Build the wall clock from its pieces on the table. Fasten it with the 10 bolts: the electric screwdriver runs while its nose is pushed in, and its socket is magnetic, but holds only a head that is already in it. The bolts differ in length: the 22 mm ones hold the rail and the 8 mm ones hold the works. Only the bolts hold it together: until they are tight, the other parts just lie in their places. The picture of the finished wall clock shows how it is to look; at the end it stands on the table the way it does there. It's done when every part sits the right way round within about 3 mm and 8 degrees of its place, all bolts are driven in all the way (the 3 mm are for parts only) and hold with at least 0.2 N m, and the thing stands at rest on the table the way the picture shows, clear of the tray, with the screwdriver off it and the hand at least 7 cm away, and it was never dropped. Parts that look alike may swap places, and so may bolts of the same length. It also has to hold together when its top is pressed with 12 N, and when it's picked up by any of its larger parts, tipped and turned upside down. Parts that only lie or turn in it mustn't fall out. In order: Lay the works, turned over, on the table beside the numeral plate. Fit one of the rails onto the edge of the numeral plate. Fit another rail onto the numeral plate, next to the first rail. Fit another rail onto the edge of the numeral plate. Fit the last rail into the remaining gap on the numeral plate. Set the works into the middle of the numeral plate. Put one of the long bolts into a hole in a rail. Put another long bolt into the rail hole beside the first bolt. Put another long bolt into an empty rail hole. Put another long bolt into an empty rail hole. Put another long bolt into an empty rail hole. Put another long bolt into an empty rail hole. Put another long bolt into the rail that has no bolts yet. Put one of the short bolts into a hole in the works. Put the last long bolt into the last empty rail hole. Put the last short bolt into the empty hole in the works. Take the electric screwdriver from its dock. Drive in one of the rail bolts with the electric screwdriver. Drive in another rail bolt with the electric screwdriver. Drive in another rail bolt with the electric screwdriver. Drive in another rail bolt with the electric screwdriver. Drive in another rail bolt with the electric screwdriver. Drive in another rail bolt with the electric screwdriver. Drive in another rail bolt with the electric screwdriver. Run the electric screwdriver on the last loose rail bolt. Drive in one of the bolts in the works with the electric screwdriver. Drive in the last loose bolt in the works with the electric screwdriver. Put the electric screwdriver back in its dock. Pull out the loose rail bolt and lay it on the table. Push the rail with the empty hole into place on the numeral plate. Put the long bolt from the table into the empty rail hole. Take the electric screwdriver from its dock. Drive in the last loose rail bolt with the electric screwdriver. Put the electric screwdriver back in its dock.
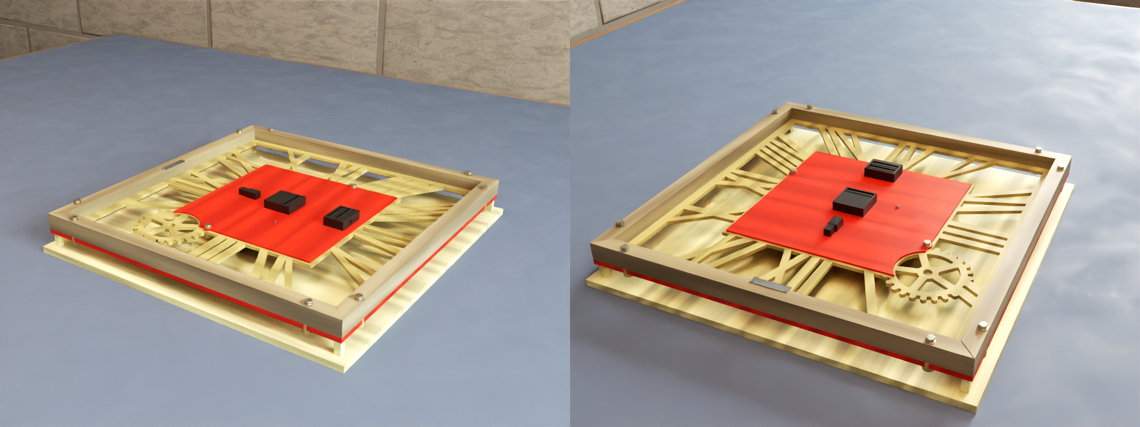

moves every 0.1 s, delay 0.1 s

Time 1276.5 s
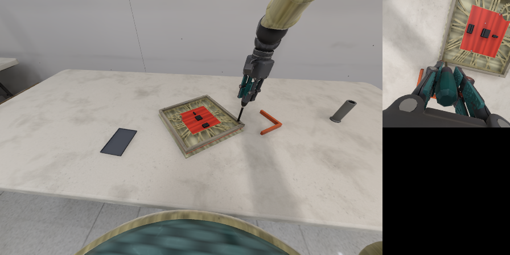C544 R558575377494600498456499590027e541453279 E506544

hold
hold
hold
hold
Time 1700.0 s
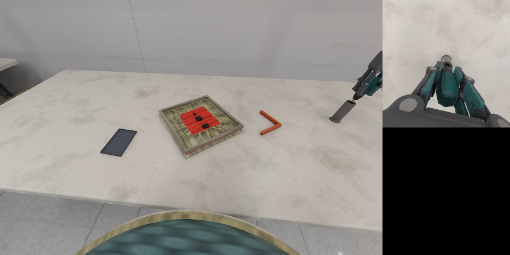C544 R691576388499600499404499528027e643495282 E506544

R499503500
R498503500500500501500
R499503500
R499503500
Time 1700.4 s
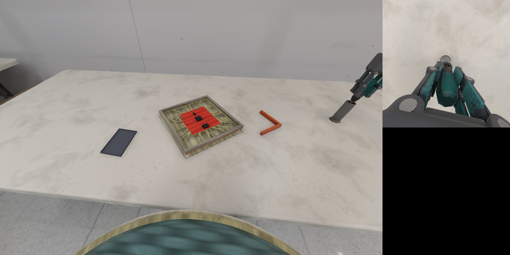C544 R691578389497600498404498528027e643496282 E506544

R499503500
R499504500
R499504499
R499504499
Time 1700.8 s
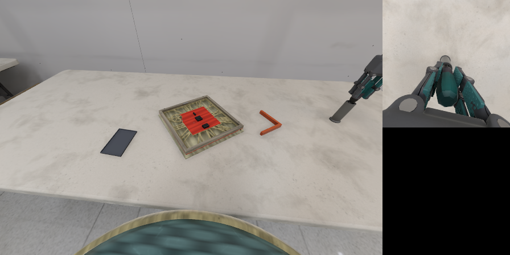C544 R691581389497600498404498528027e643497283 E506544

R499503500
R498504500
R498503500
R498501499
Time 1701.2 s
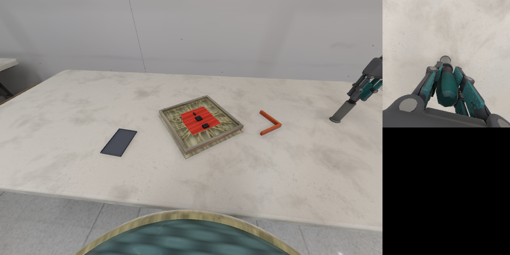C544 R691583389498600498404498528027e643497283 E506544

hold
R499498500500500500500
R498498500
hold
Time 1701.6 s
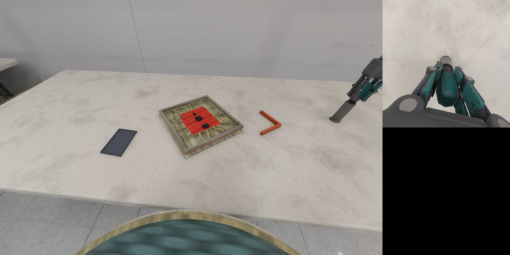C544 R691583389498600498404499529027e643497283 E506544

hold
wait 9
R498499500500500501521
hold
hold
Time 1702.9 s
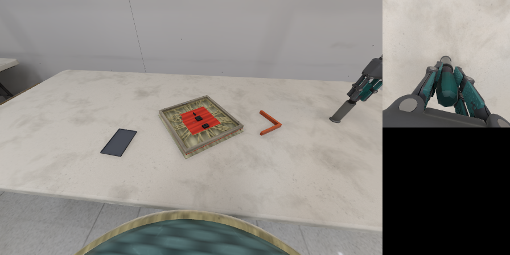C544 R691583389498600498404498529037e643497283 E506544

hold
R499499500
R499493500
R499485499
